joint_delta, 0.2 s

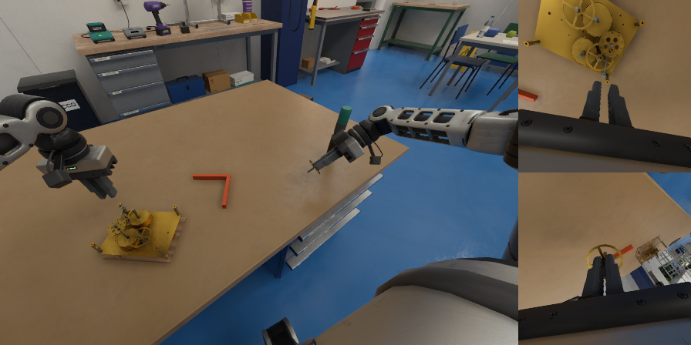R joints 66 75 -89 71 144 -68 103, 439 -389 98, 18 73 -66, -82 48 32, 5. L joints 75 30 -72 73 74 -95 -153, 543 179 138, 1 -1 -100, 24 97 -1, 12. Torso joints 393. Base. Head -25 45. Camera 114 -34 508, 64 -30 -71, -42 -91 0

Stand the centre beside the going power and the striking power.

R506507502516485506492495 L500500500501500500500500 B500500500 E501500
